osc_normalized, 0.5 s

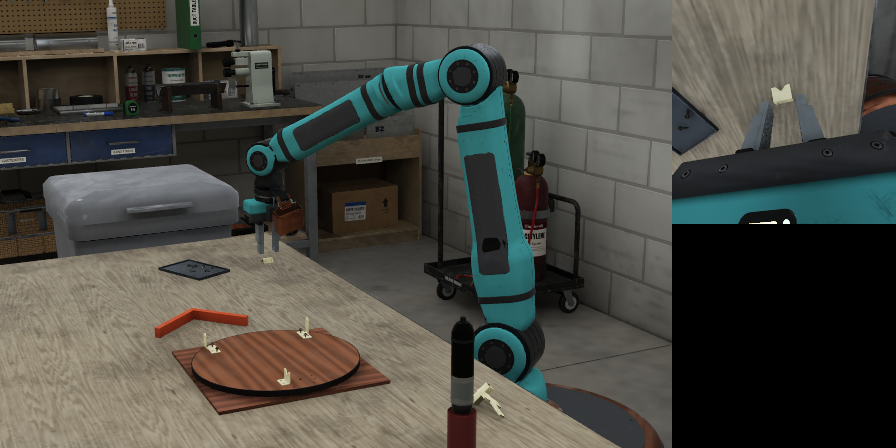R 429 -485 38, 1 -7 -100, -100 -6 -1, 28. Camera 1220 1724 644, -39 -89 -23, -91 41 -2

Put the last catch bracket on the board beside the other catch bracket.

[0.007, -0.004, -0.059, 0.000, 0.000, 0.000, 0.48]
